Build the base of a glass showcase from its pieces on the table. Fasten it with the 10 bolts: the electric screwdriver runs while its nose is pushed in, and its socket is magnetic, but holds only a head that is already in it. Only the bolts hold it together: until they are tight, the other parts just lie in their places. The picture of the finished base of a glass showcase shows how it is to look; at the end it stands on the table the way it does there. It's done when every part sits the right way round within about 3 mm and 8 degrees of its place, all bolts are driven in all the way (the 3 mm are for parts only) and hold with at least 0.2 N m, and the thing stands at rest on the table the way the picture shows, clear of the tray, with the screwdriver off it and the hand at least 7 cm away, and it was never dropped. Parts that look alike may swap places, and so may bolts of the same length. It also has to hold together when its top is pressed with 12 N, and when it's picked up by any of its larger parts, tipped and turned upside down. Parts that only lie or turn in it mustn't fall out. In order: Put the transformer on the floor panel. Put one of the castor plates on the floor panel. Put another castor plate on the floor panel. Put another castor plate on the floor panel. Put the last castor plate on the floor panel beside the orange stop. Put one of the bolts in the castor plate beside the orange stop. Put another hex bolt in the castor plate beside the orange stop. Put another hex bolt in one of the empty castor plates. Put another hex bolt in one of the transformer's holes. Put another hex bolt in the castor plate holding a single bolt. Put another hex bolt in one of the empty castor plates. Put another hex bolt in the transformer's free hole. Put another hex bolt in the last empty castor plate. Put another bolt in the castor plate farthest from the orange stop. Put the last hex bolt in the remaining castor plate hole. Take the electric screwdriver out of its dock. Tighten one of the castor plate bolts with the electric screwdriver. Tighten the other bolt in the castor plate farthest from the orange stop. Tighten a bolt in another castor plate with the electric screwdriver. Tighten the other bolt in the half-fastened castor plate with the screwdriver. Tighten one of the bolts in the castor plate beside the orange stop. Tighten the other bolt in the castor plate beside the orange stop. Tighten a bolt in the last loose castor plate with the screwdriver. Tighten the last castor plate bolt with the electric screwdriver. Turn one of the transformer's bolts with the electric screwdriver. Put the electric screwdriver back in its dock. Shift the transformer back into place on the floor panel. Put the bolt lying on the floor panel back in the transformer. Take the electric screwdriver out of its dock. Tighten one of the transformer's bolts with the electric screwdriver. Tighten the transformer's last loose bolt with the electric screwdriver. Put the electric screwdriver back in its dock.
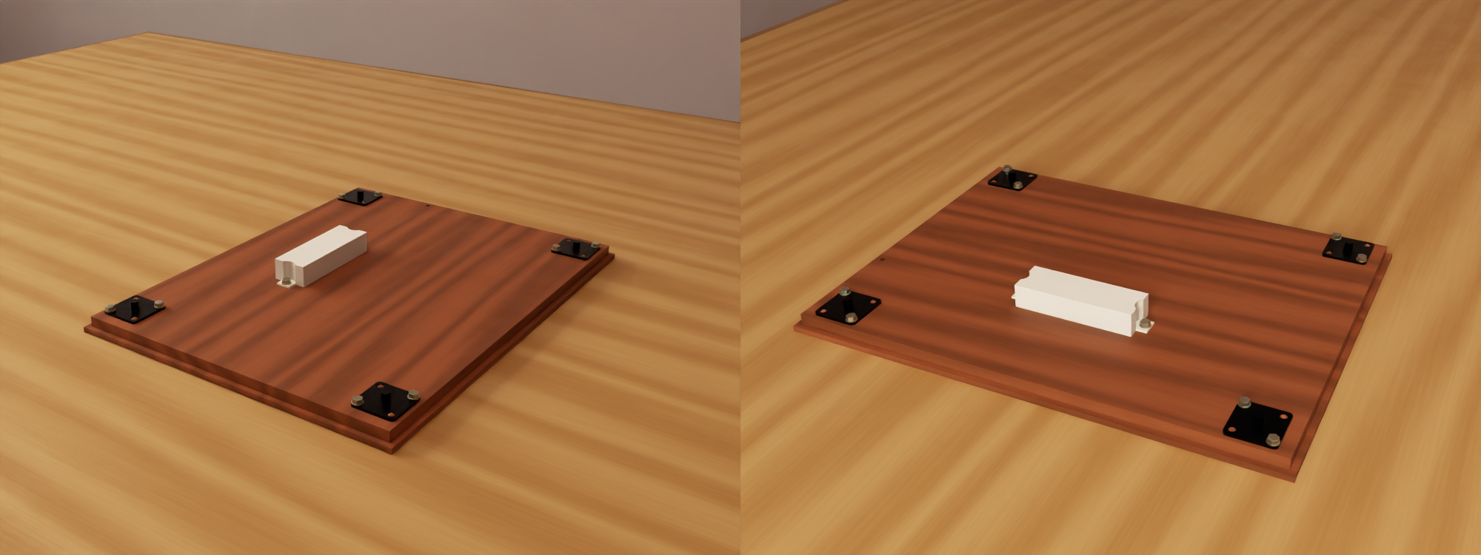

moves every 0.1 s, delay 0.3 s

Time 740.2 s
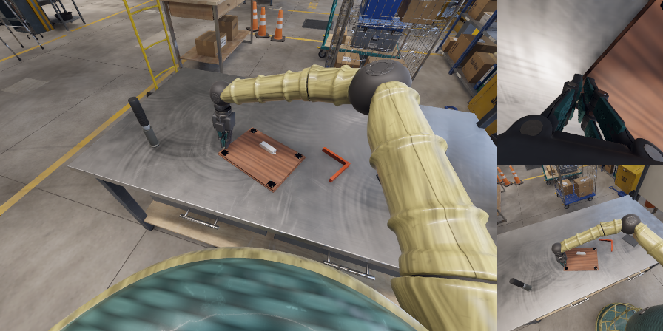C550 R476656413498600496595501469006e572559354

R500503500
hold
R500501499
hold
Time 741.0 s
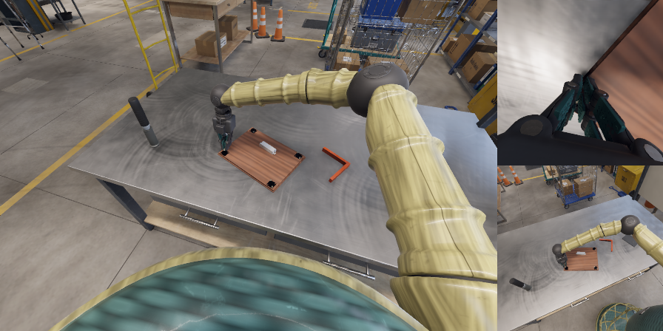C550 R476659413498600496595501469006e572560354

hold
hold
hold
hold
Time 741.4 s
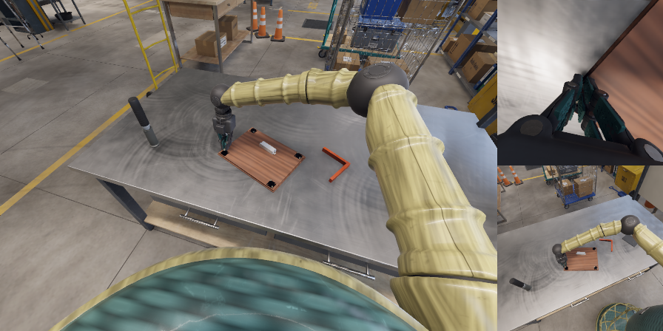C550 R476659413498600496595501469006e572560354

hold
hold
hold
hold
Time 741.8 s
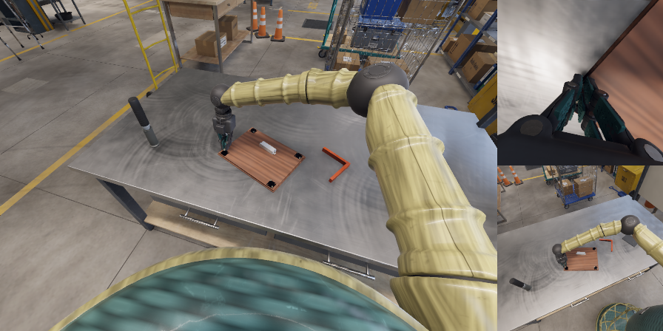C550 R476659413498600496595501469006e572560354

hold
hold
hold
hold
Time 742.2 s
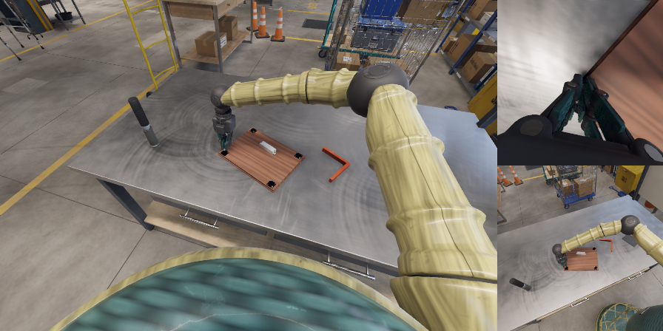C550 R476659413498600496595501469006e572560354

hold
hold
hold
hold
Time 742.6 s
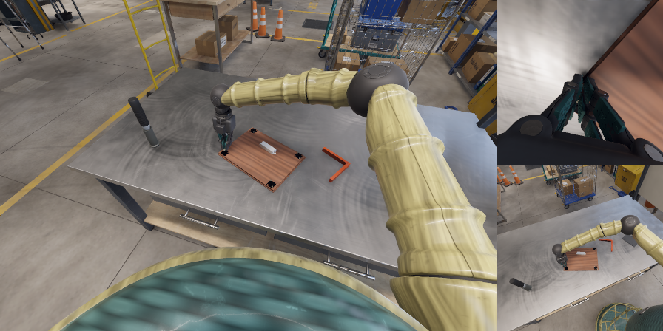C550 R476659413498600496595501469006e572560354

hold
hold
hold
hold
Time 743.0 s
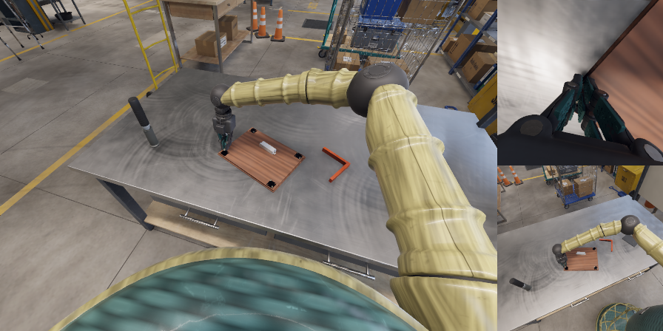C550 R476659413498600496595501469006e572560354

hold
hold
hold
hold
